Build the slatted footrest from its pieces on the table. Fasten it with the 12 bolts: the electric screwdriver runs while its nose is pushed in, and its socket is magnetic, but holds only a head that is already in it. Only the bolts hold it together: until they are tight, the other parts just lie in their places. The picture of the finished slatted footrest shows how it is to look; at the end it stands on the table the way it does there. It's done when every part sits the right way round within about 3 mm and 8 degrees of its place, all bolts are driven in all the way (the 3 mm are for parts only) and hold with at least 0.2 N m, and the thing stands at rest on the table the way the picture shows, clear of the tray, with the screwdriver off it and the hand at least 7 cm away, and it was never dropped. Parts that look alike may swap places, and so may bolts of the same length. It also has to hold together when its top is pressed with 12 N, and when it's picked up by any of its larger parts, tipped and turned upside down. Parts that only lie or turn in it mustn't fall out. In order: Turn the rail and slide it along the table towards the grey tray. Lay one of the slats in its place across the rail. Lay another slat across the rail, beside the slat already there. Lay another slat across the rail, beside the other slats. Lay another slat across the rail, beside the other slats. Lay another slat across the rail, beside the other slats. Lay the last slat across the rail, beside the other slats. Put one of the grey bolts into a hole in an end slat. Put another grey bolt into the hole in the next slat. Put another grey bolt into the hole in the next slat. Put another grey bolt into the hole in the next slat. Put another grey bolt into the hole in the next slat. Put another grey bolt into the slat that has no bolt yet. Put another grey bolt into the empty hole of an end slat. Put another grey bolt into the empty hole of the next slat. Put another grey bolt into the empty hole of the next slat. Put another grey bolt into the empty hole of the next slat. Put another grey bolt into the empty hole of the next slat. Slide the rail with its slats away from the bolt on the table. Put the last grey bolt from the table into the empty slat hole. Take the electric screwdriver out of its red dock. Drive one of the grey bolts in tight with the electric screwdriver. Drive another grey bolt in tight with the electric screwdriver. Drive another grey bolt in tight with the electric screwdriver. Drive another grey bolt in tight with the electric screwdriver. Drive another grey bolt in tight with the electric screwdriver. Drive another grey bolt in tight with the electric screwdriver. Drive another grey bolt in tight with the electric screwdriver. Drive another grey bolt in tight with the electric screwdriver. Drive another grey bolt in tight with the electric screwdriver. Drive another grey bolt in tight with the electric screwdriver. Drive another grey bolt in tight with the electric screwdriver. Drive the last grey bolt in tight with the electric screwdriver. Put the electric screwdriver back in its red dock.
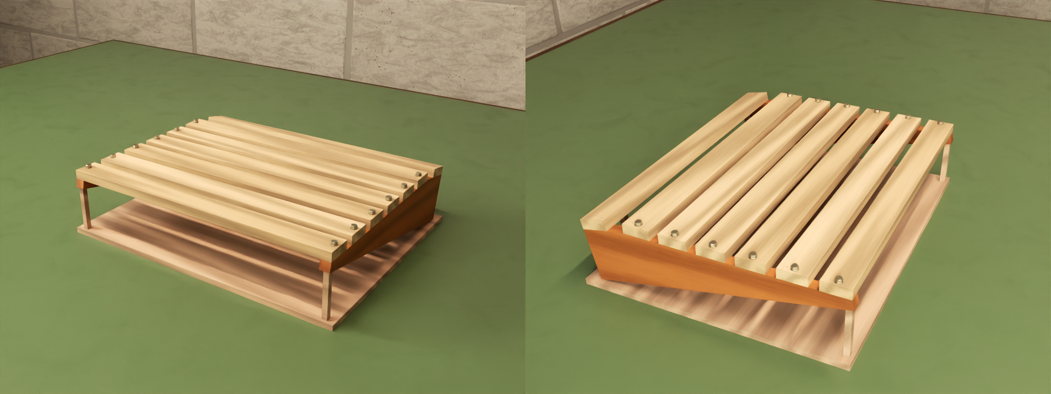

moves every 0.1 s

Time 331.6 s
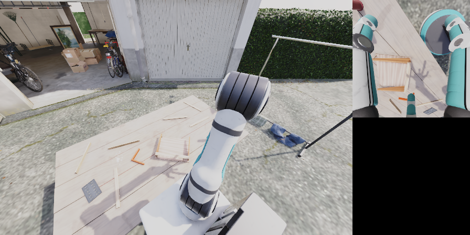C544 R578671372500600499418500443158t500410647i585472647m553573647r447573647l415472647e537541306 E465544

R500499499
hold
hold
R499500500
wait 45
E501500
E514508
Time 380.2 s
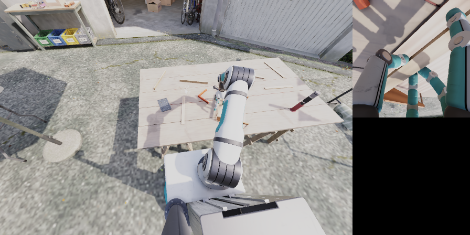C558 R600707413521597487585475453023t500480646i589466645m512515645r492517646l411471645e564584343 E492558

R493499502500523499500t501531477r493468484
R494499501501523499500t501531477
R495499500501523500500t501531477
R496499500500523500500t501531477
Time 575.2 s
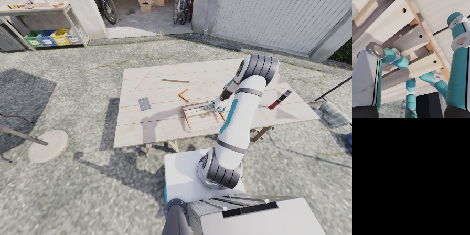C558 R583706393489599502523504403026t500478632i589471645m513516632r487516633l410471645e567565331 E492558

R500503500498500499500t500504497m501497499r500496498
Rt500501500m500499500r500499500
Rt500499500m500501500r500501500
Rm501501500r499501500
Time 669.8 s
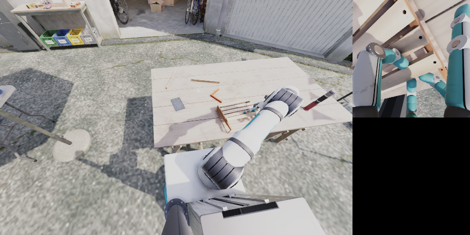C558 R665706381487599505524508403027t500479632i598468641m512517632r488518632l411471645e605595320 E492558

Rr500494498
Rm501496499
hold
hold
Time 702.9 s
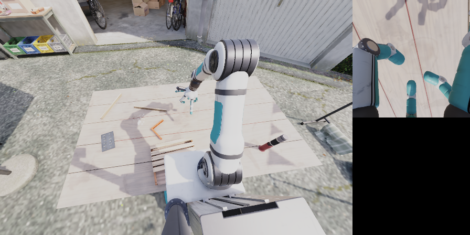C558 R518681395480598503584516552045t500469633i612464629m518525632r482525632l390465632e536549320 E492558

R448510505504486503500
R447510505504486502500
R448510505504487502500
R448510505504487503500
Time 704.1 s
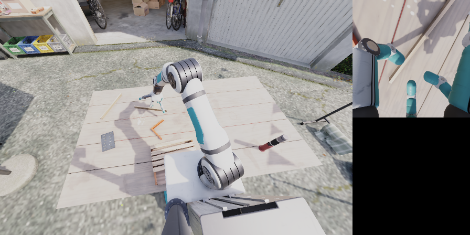C558 R454695403471596504540508592045t500469633i612464629m518525632r482525632l390465632e506570330 E492558

R452509504505487503500
R457508503505488502500
R464506502504491502500
R475503501503494501500
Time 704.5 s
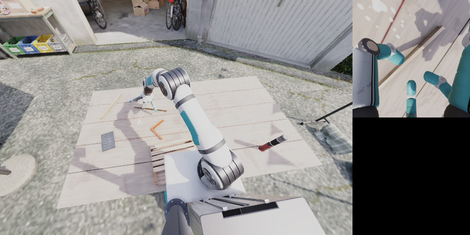C558 R432699405468594505521502598045t500469633i612464629m518525632r482525632l390465632e498580332 E492558

R485502501502496501500
R494499501
hold
R501498499
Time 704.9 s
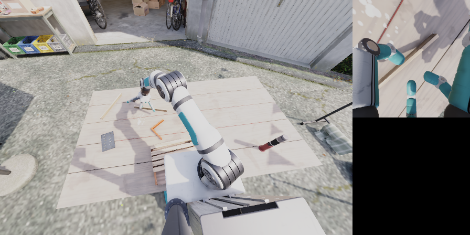C558 R428700405467594505517501598045t500469633i612464629m518525632r482525632l390465632e496582332 E492558

hold
hold
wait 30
R501499499500499500500
R503499500501494499500
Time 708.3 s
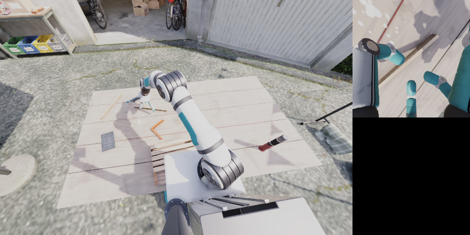C558 R428700405467594505516500599045t500469633i612464629m518525632r482525632l390465632e496582332 E492558

R505499501503488497500
R507498502506479494500
R510498502508470492500
R512499502509462490500
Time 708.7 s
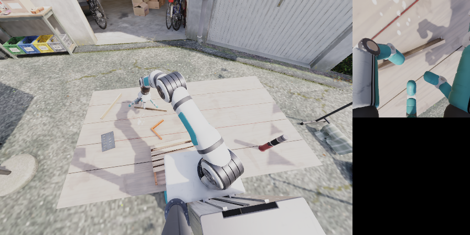C558 R432700406474597503480492598045t500469633i612464629m518525632r482525632l390465632e495584332 E492558

R514499503509457489500
R514499503507455489500
R515498503506454489500
R515498502504453489500
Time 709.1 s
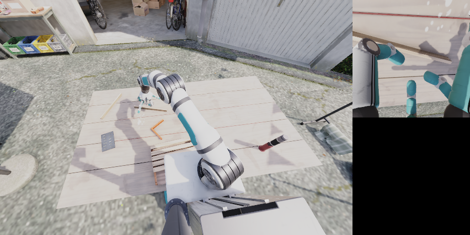C558 R438700408489599501422491562045t500469633i612464629m518525632r482525632l390465632e495587333 E492558

R515498502503453489500
R516499502501453490500
R515499503499453490500
R515499502497454490500
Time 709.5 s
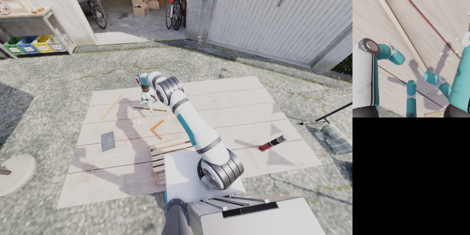C558 R445700409505600498400505498045t500469633i612464629m518525632r482525632l390465632e493591334 E492558

R515499502496454490500
R515499503494453491500
R515499503492453491500
R515499503490454491500
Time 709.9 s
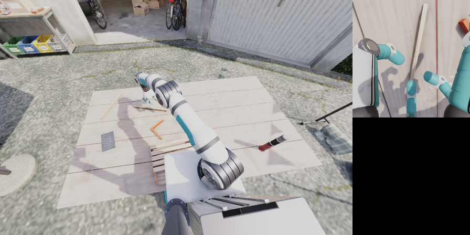C558 R451700411520598496426512434045t500469633i612464629m518525632r482525632l390465632e492597335 E492558

R514499503489455492500
R513500502488459493500
R511499502489465494500
R508499501492475495500
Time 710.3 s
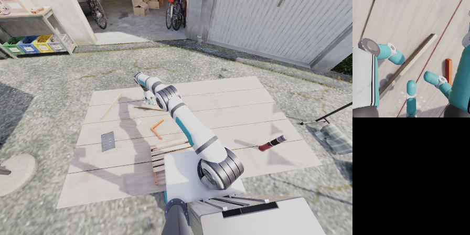C558 R456700412532595494474503404045t500469633i612464629m518525632r482525632l390465632e491605336 E492558

R506498500495484497500
R504499499498492499500
R503499499
R502499499500500500500
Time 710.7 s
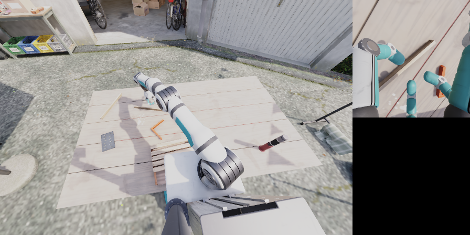C558 R457700412534594495484500401045t500469633i612464629m518525632r482525632l390465632e491606336 E492558

hold
hold
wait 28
Rt500499500m500499500r500499500l497499497
R496502497500500503500t500503500m498497500r502496500
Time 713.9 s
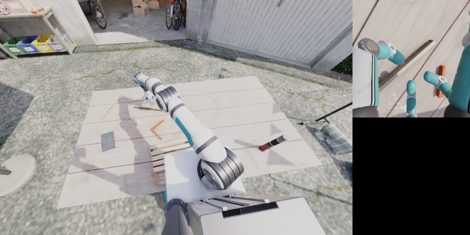C558 R457700412534594495484500401045t500469633i612464629m518524632r482525632l390465632e491606336 E492558

R489506495501500507500m497496500
R479512492502500513500r503496500
R471518490503499519500t500504500m498497500r503497500
R471521490503499520500t500502500m500499500r501500500
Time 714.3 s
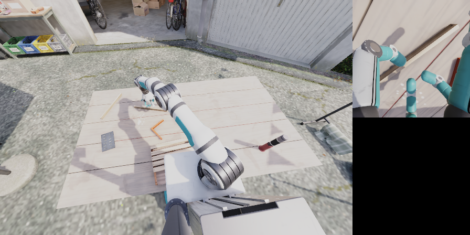C558 R446707409514599498485500401035t500474633i612464629m515520632r485520632l390464632e491601335 E492558

R476522491503500517500t500504498i497501503m499498499r501498499l499500499
R485518494502500511500t500505497i495502505m497496498r502496498l503501502
R494512497501500505500t500505497i494502505r503496497l506502505
R499506498t500504498i494502505r502497498l506502505
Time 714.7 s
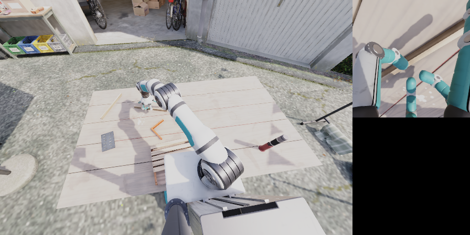C558 R440714407502600500485500401027t500479630i607465634m513517631r487517630l396467637e491600335 E492558

Rt500498503i503499497m501502502r499502502l496498497
R501499499500500501500t500497503i506498494
Rl495498495
Rl496499497
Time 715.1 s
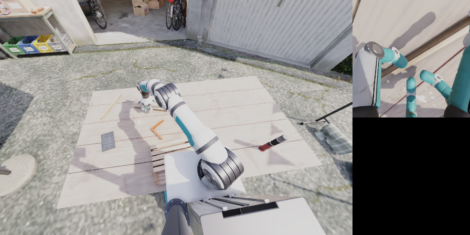C558 R440715407501600500485500401031t500477632i611464630m514519633r486519633l394466635e491600335 E492558

Ri501499500l496499496
hold
Ri500500501
hold
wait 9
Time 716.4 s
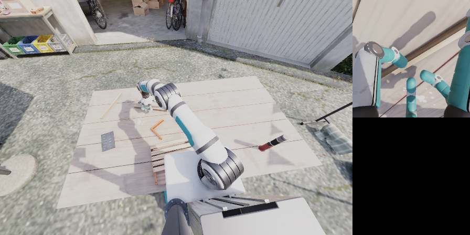C558 R440715407501600500485500401032t500476632i612464630m514519633r486519633l394466635e491600335 E492558

R501501500
R501507500
R501513500
R500513499
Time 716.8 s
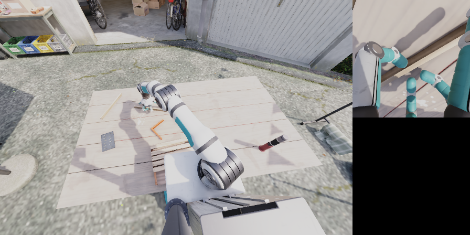C558 R440719408501600500485500401032t500476632i612464630m514519633r486519633l394466635e491603335 E492558

R500510499
R501506498
R502504499
hold
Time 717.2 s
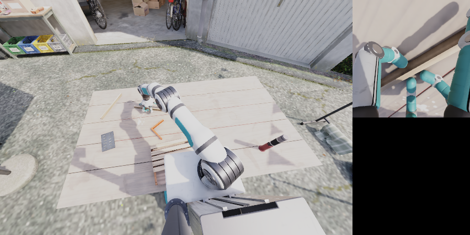C558 R440722407501600500485500401032t500476632i612464630m514519633r486519633l394466635e490606336 E492558

hold
Rm499499500r500499500l493498494
Rt500504500m497496500r502496500
Rt500505500r503496500
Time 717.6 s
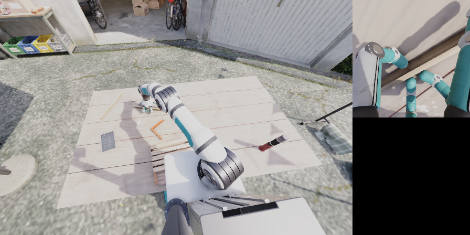C558 R440722408501600500485500401027t500478632i612464630m512517633r487518633l389464631e490606336 E492558

Rm497496500r503496500
Rt500504500m497496500r503496500
Rt500504500m497496500r503496500
Rt500504500m497495500r503496500
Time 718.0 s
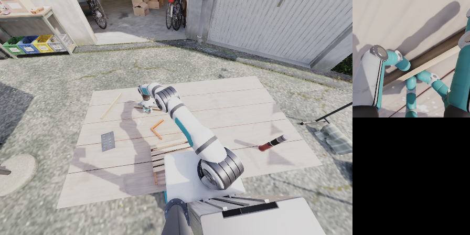C558 R440722407501600500485500401018t500483632i612464630m510513633r490514633l387464629e490606336 E492558

Rt500505500m497495499r503496499
Rt500505500m497495499r503496499
Rt500505500m497496500r503496500
Rt500499500m500500499r503496500
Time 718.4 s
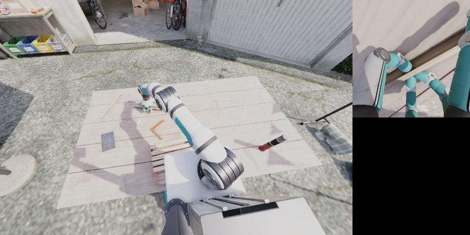C558 R440722408501600500485500401009t500487634i612464630m507510634r493510634l387464629e490606336 E492558

Rt500503497m498497497r501498498
Rt500507494i497501502m496494494r503496494l503501503
R501499500t500511492i494502505m494492493r505493492l506502505
Ri494502505m494492493l508502507
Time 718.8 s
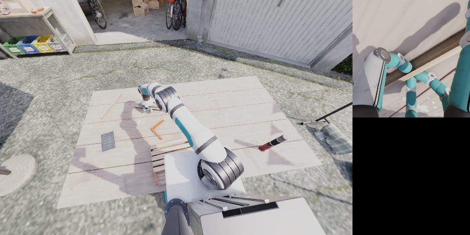C558 R440722408501600500485500401008t500488632i608465633m507510633r493510633l391465633e490606336 E492558

Ri494502505
Ri494502505l506502505
Ri494502504l506502504
Ri494502504
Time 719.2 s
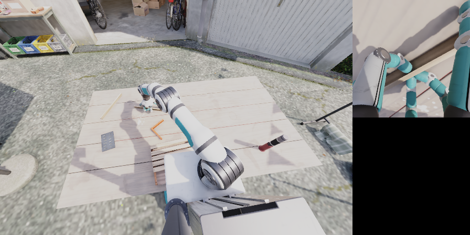C558 R440722408501600500485500401008t500488632i601467638m507510633r493510633l399467639e490606336 E492558

R501497499i494502504m494491492
R501494499i493502504l505502503
R501489499i493502504l506502504
R501482498m495491493l506502504
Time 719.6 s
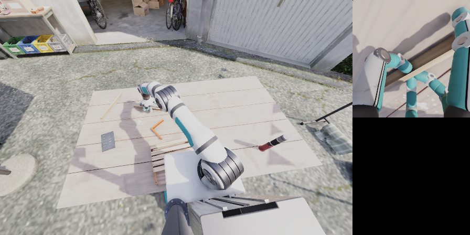C558 R440719408501600500485500401007t500488632i594470643m506510633r493510632l404469642e490604336 E492558

R501473499i495502502r505492493l504501502
R500464499
R501459499i497501501
R501458499l502501501
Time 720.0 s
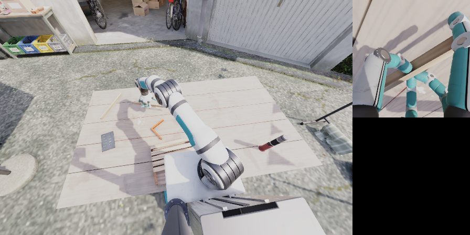C558 R440704407500600500485500401007t500488632i589471645m506510633r493510632l407470644e492594334 E492558

R501463499l503501501
R502470500t500509494
R502481500l502501501
hold
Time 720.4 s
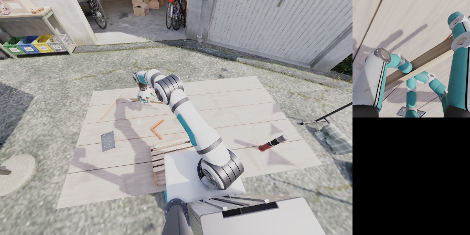C558 R440694408501600500485500401007t500488632i589471645m506510633r494510632l410471645e493587332 E492558

Rm496490492
Rr504491492
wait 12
Rt500508494
hold
Rm497489492
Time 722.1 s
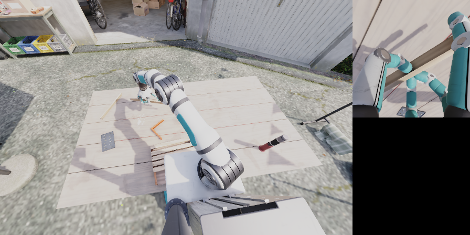C558 R440694408501600500485500401007t500488632i589471645m506510633r493510632l411471645e493587332 E492558

hold
hold
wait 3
B498500500
B490500500
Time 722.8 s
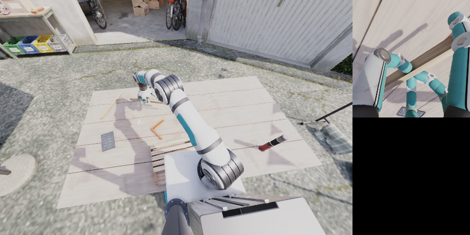C558 R440694408501600500485500401007t500488632i589471645m506509633r494510632l411471645e493587332 E492558

Rr504490492 B478500500
B464500500
B453501500
B444501500
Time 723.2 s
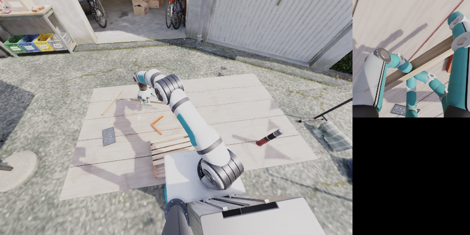C558 R440694407501600500485500401007t500488632i589471645m506509633r494509632l411471645e493586331 E492558

Rr503491492 B438501500
B435500500
B436500500
B439500500
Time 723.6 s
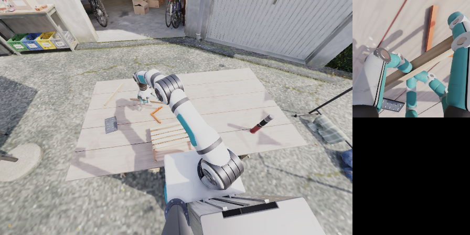C558 R440694408501600500485500401007t500488632i589471645m506509633r493509632l411471645e494587329 E492558

B445501500
B454501500
Rr503490492 B465501500
Rm498489492 B478500500
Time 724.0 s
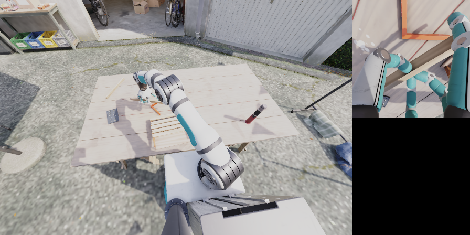C558 R440694408501600500485500401007t500488632i589471645m506509633r493509632l411471645e493587334 E492558

B490500500
hold
hold
hold
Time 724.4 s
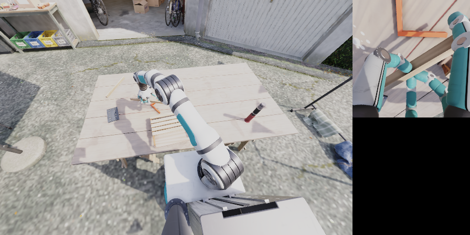C558 R440694408501600500485500401007t500488632i589471645m506509633r493509632l411471645e493587332 E492558

hold
hold
hold
hold
hold
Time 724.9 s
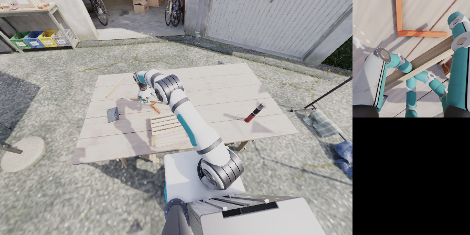C558 R440694408501600500485500401007t500488632i589471645m506509633r493509632l411471645e493587332 E492558

hold
hold
hold
Rm498488492
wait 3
Rr502490492
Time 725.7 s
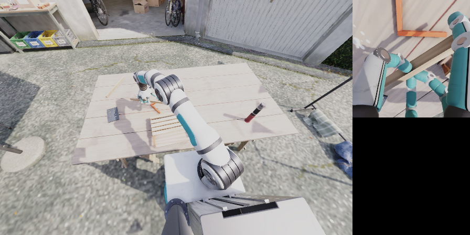C558 R440694408501600500485500401007t500488633i589471645m506509633r494509632l411471645e493587332 E492558

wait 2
Rt500509494
hold
B500503500
B499509500
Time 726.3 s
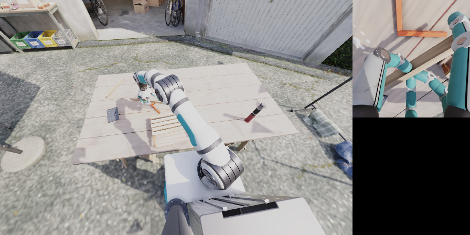C558 R440694408501600500485500401007t500488633i589471645m506509633r493509632l411471645e493587332 E492558

Rm499489491 B499515500
B498521500
B498527500
B497532499
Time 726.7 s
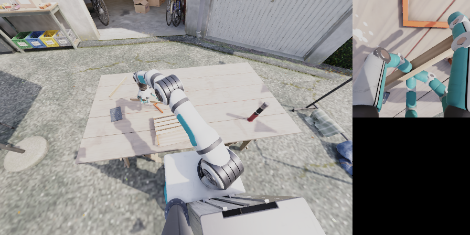C558 R440694408501600500485500401007t500488633i589471645m507509633r493509632l411471645e492587332 E492558

B497537499
B496542500
B496546500
B496550500
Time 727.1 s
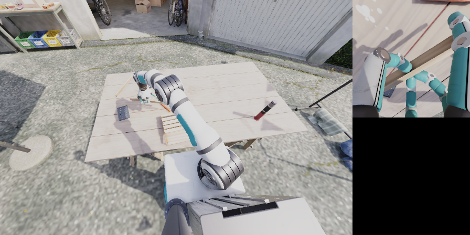C558 R440694408501600500485500401007t500488633i589471645m507509633r493509632l411471645e493587332 E492558

B496554499
B495557499
B495560499
B495562500
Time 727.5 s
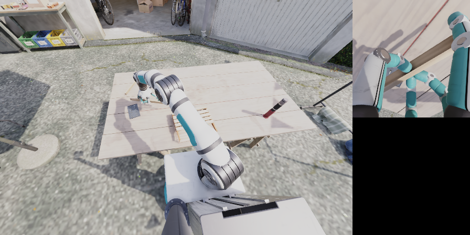C558 R440694408501600500485500401007t500488633i589471645m507509633r493509632l411471645e493587332 E492558

B495563500
Rm499488492 B495564499
B495565499
B494564500
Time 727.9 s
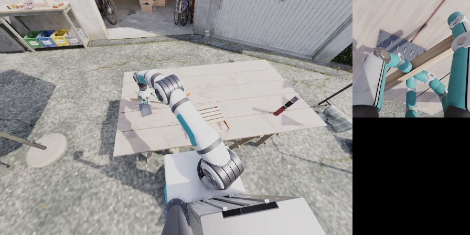C558 R440694408501600500485500401007t500488633i589471645m507509633r493509632l411471645e493587332 E492558

B494563500
B495562499
B495561499
Rr501490493 B495558499
